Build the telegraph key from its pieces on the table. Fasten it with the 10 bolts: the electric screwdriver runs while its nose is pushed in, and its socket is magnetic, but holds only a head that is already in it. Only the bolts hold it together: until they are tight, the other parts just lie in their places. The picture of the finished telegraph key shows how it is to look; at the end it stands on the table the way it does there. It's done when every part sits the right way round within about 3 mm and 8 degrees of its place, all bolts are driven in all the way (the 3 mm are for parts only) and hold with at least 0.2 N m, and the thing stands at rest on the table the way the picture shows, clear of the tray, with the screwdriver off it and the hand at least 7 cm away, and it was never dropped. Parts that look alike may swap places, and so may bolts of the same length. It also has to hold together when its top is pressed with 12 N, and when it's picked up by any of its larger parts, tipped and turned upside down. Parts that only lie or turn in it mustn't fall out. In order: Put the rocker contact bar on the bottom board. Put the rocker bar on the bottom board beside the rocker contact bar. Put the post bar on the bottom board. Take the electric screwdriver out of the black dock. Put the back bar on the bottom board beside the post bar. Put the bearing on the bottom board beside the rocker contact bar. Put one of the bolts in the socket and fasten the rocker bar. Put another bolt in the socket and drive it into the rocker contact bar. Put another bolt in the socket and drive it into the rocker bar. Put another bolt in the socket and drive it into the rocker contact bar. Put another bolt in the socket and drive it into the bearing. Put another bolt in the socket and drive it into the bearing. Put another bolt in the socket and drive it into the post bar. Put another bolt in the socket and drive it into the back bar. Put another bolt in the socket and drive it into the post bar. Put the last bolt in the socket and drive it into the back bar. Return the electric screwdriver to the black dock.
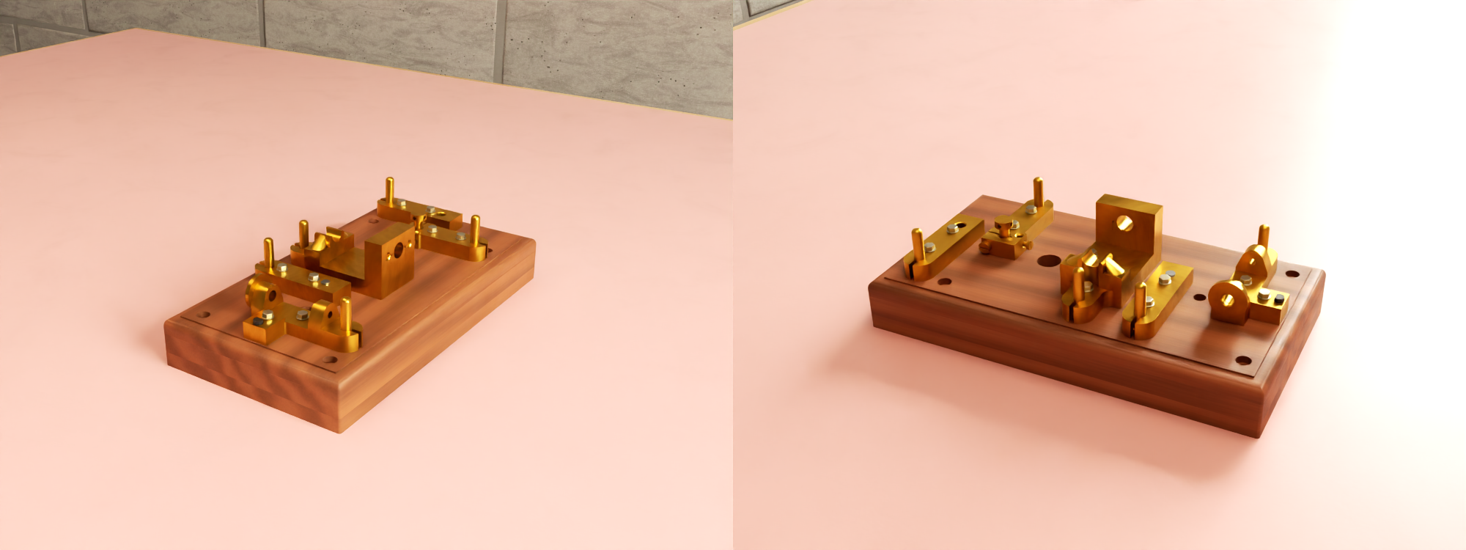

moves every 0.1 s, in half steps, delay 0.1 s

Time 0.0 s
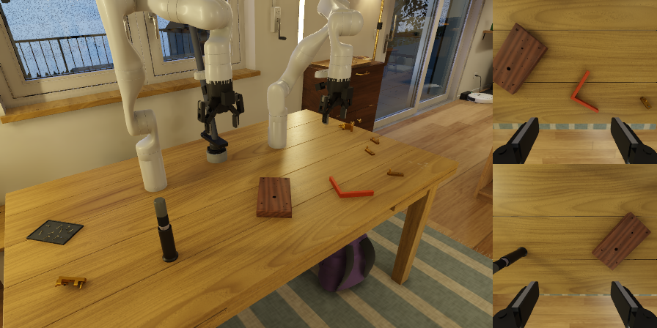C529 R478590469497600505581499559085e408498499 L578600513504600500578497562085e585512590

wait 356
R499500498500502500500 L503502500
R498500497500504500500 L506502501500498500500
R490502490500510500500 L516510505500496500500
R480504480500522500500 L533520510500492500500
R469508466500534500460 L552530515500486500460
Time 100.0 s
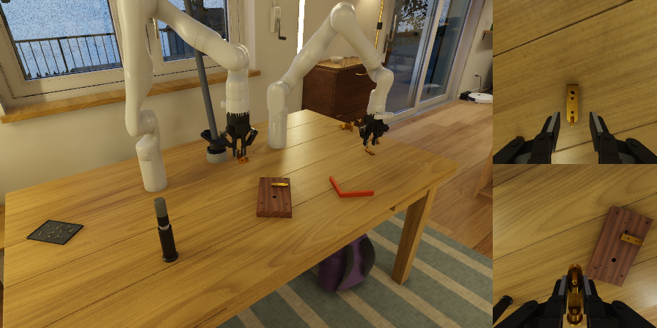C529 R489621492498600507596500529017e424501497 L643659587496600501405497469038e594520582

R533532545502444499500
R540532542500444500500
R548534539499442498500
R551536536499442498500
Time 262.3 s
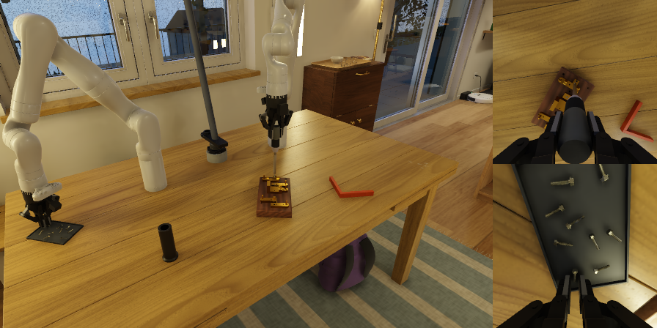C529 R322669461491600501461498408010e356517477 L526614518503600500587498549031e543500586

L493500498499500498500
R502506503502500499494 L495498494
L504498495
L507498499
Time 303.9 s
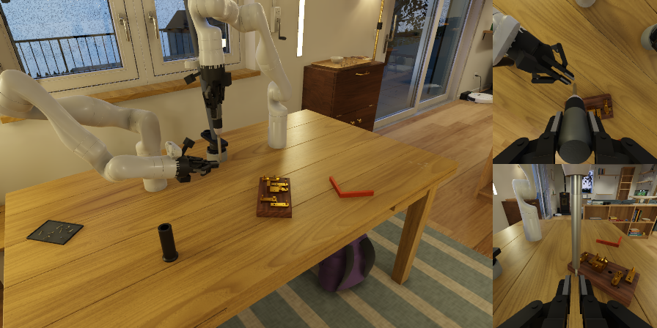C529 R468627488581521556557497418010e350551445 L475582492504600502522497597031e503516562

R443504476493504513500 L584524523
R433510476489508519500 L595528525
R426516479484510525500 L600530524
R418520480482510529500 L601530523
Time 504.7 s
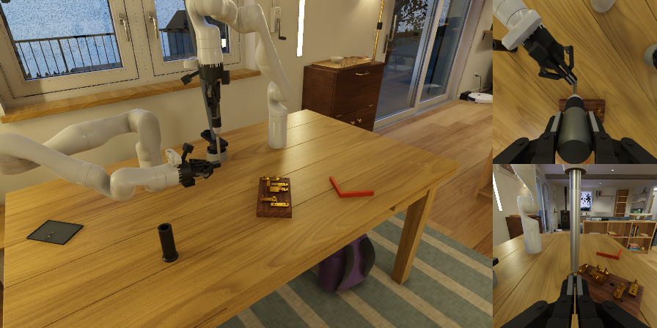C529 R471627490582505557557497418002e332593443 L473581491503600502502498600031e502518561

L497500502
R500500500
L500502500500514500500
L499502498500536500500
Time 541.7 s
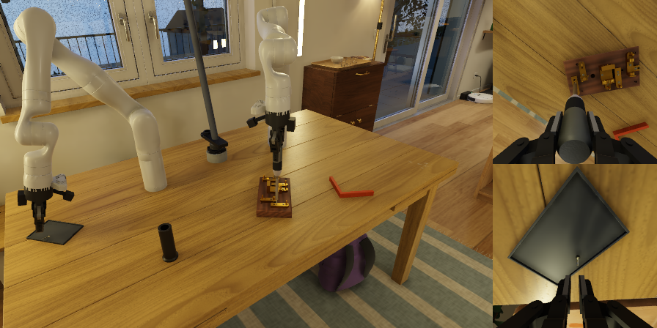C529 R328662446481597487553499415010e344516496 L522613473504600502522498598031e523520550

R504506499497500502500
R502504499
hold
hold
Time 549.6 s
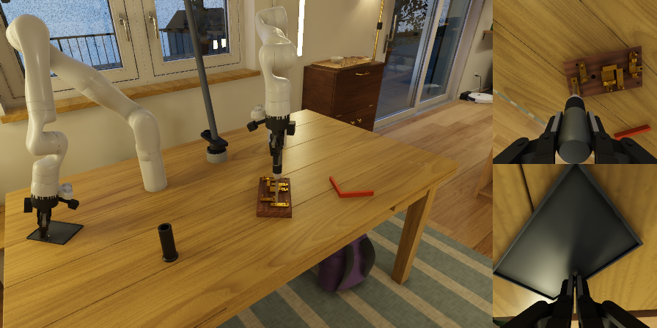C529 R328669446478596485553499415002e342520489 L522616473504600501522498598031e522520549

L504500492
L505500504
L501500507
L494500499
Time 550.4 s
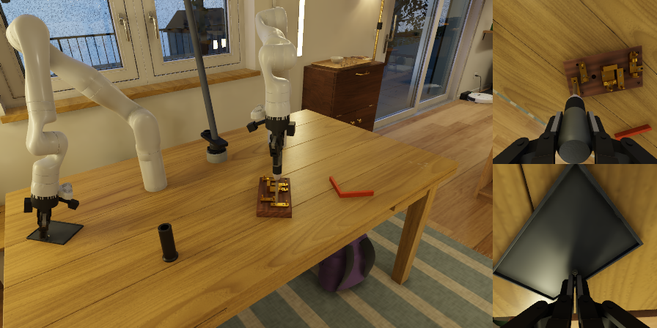C529 R328669446478596485553499415002e342520489 L523617473503600501522498598031e522521549

L492504496
L502504493
L512504496
L507504499
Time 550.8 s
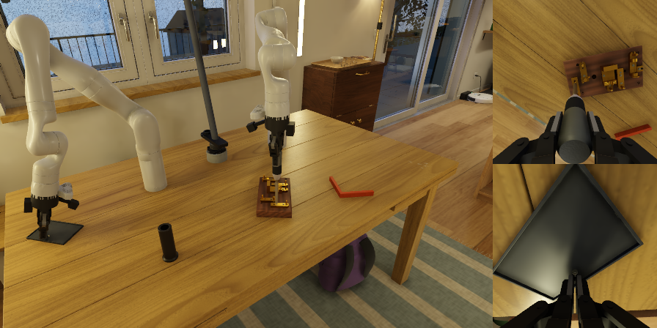C529 R328669446478596485553499415002e342520489 L523617472504600502522497598031e522521548

L498504504
hold
hold
hold
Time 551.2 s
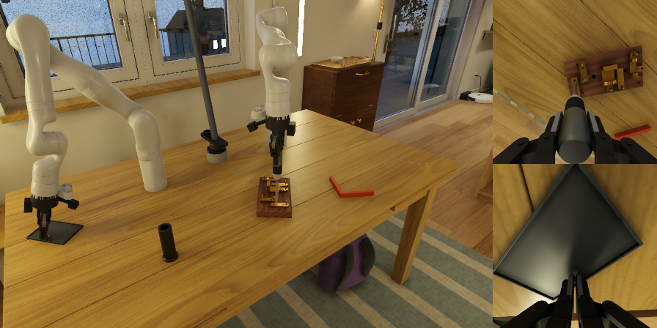C529 R328669446478596485553499415002e342520489 L522617473504600502522498598031e522521549

hold
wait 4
R500504500 L500506500
R500498500500500497500 L500508500
R498492501502500496500 L500510500
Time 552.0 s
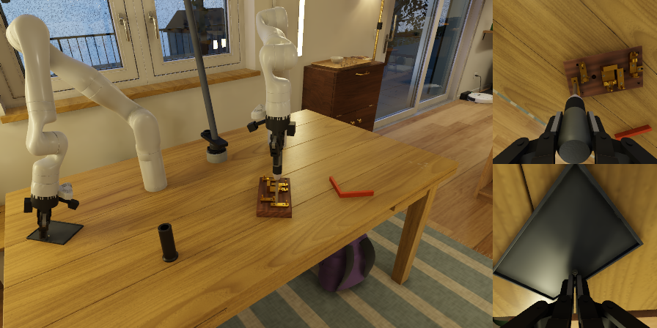C529 R328669446478596485553499415002e342520489 L523617473503600502522498598031e522521549

R498486501503500498500
R497484500504500495500 L500510500
R499488498504500495500
R498488497504500495500
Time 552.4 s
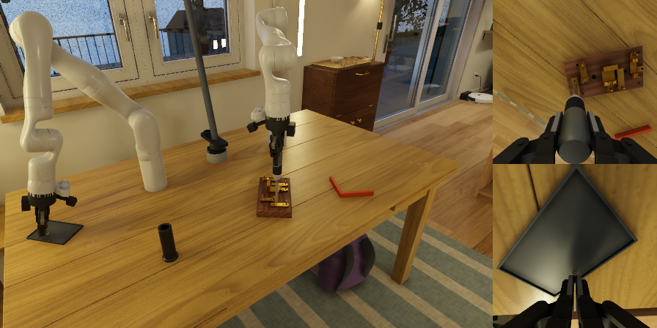C529 R328667446482597487553499415002e344518490 L522617473504600502522497598031e522521549

R502488499505500494500
R498486501505500491500 L500510500
R503484500509500488500
R503482500509500485500e456520542
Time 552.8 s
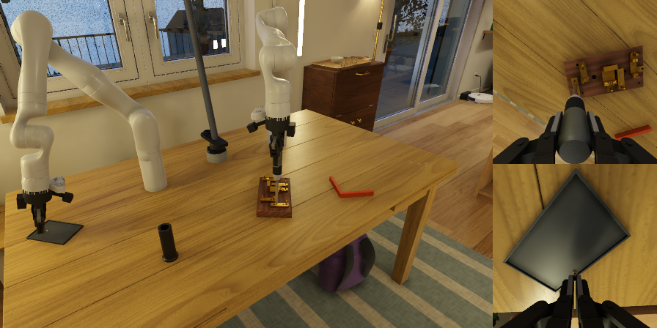C529 R328663446487599491553499415002e341518496 L522617473504600502522497598031e522521549

R508482501511500484500
R512478506512500480500e456528534
R528474506516500475500 L500508500
R548474516518500474500e479516509 L498508501
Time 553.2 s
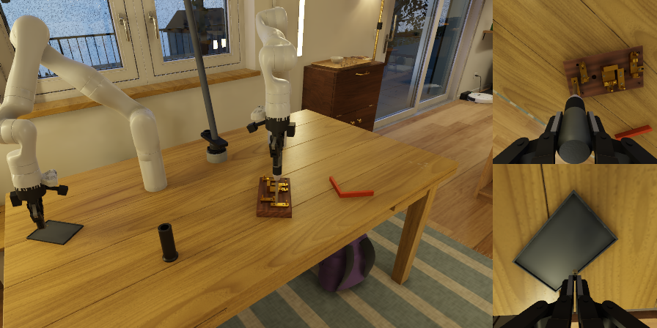C529 R331658447500600499553499415002e333522504 L522617473504600502522497598031e522521549

R575476518518498474500
R588478523514498476500
R598480525514498476500 L500510500
R602480530516498478500
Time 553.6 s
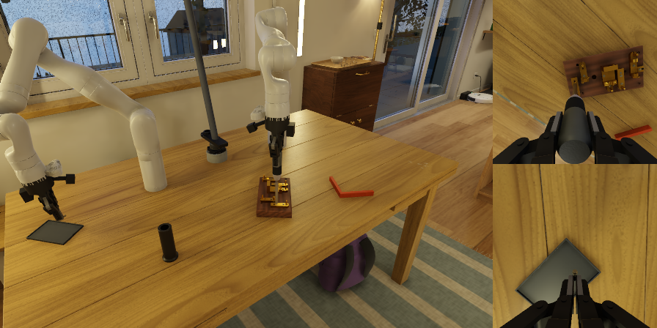C529 R347652451518598510554499416002e331524505 L522617473504600502522498598031e522521549

R604480533514498479500
R603480531514498479500
R603480529514498479500
R604480526516498478500
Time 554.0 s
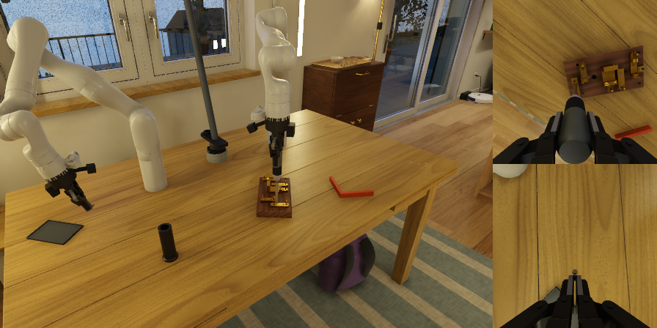C529 R369647458532592520555499417002e332523503 L522618473504600502522497598031e522521549

R605480527514500476500
R605478527514500476500 L500510500
R605476530514498479500
R603478531514498479500 L502510499
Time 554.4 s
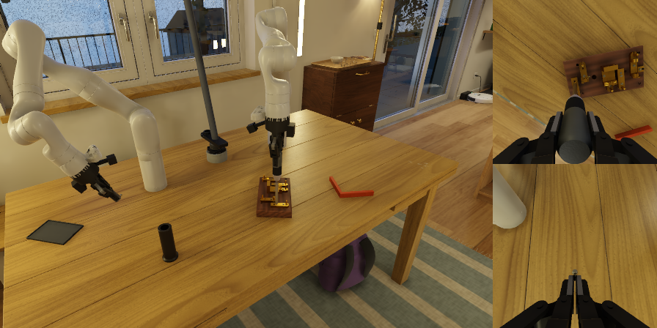C529 R392642463546584529556498417002e332525498 L522618473504600502522497598031e522521549

R601480533513498477500
R601484533514500476500 L500510500
R603486531516498478500
R603484529514498479500
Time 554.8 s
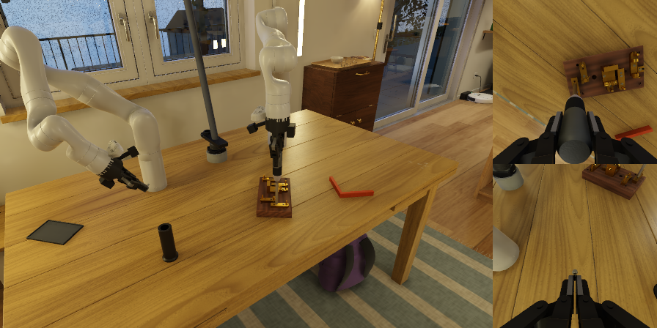C529 R413638470558572538556498417002e331529490 L522618473504600502522497598031e522521548

R605482527514498479500 L498508501
R605480525513500477500 L498510501
R605478527513500477500
R602478530514500479500 L500510500
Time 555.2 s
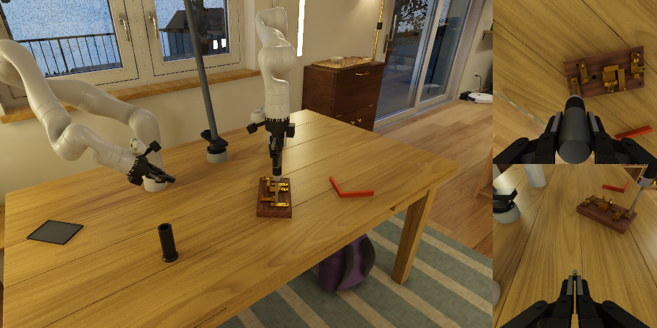C529 R436633476567558546557498418002e331536476 L522618473504600502522498598031e522521549

R601478533514500479500
R595480530512500480500
R586484529511500481500 L500510500
R572490528507500487500
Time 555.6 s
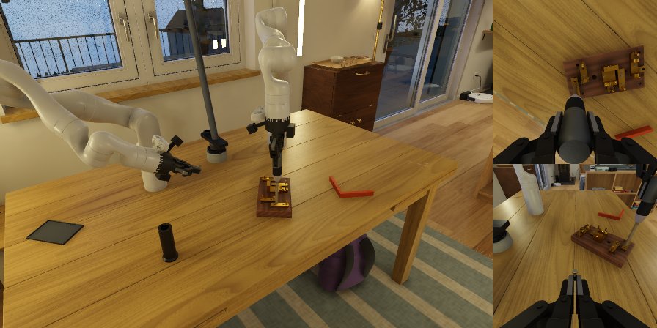C529 R457628482574543552558497419002e334547460 L522618473504600502522498598031e522521549

R559496527505500494500
R545500526502502496500
R534502521500502497500 L500510500
R519502515
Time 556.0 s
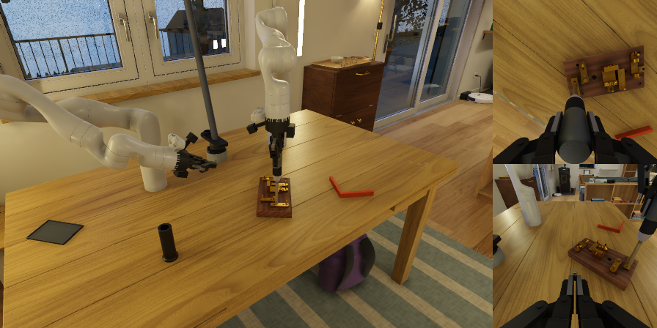C529 R469627488576537553558497419002e340555449 L522618473504600502522498598031e522521549

R509502508
R504502502
hold
hold
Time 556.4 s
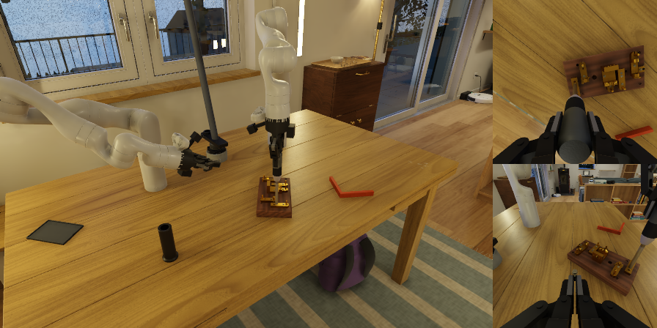C529 R471627489576537553558497418002e342556447 L522618473504600502522497598031e522521549

L498510501
hold
L500510500
hold
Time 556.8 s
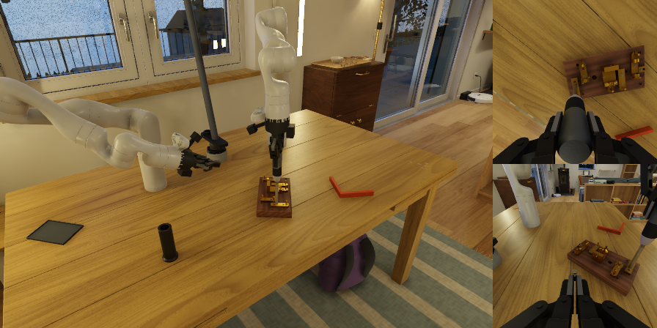C529 R471627489576537553558497418002e342556447 L522618473504600502522498598031e522521549

hold
hold
hold
L500510500
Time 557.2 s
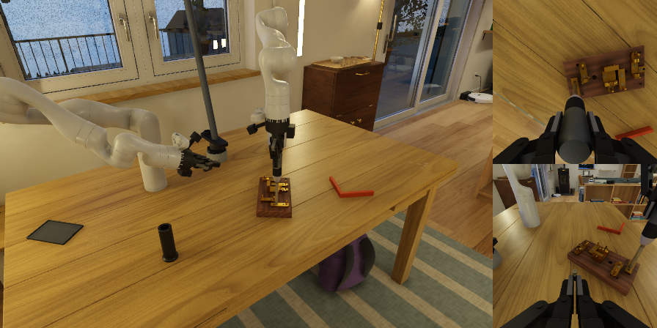C529 R471627489576537553558497418002e342556447 L522619473504600502522497598031e522521548

hold
L500512500
hold
hold
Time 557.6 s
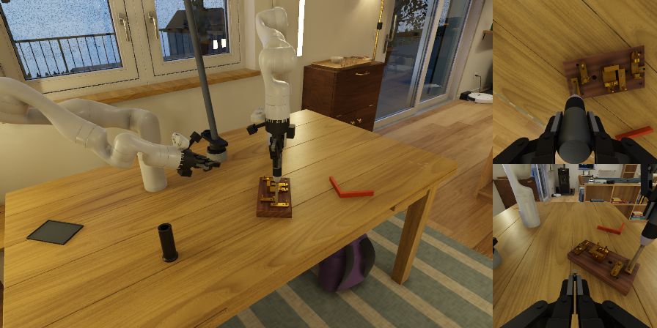C529 R471627489576537553558497418002e342556447 L522619473504600502522497598031e522521548

L498510501
hold
hold
hold
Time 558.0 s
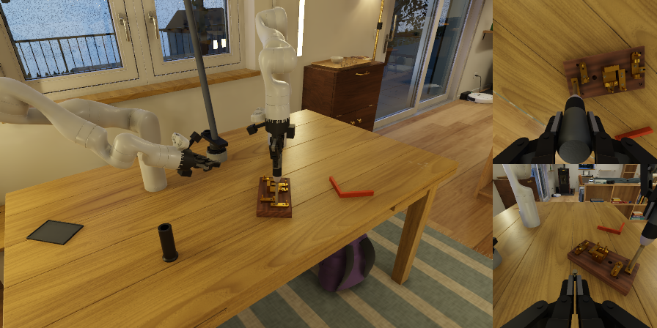C529 R471627489576537553558497418002e342556447 L522619473504600502521498598031e522521548

hold
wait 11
L498508501
L498506501
L498500501
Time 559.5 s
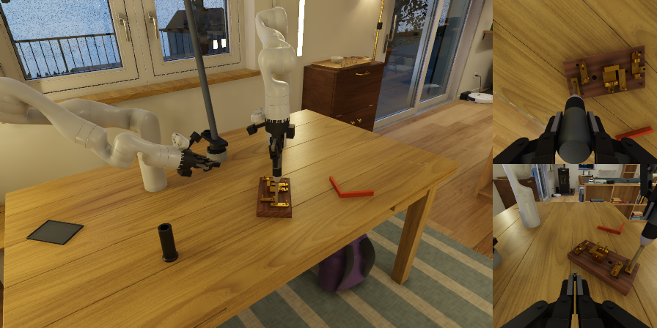C529 R471627489576537553558497418002e342556447 L522619473504600502522498598031e522521549

L500492500
L500482500
L500462500
L497436502
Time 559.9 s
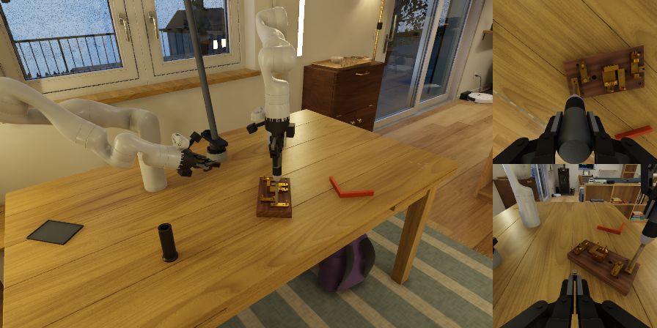C529 R471627489576537553558497418002e342556447 L522617473504600502522498598031e522521549

L489428509500498500500
L471428518500496500500
L450428526500494500500e475482530
L433434534500492500500
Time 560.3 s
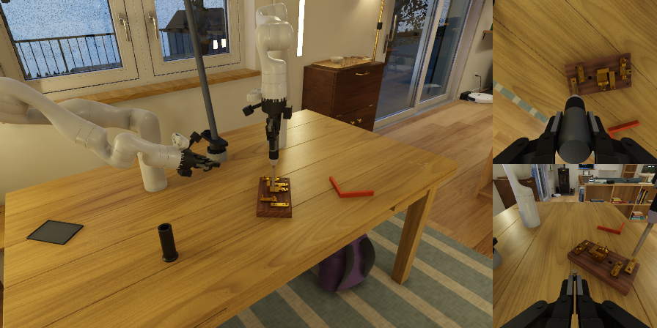C529 R471627489576537553558497418002e342556447 L518602476503600501520498598031e522518553

L425440540500490500500
L423444544502488499500
L420446544500488500500
L418446544500488500500
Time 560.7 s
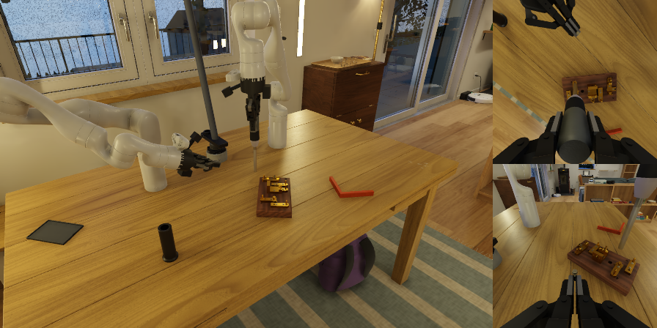C529 R471627489576537553558497418002e342556447 L502589485504600502512498599031e516514560

L417448539500490500500
L419454535500490500500
L427464524500492500500
L436478509501494502500
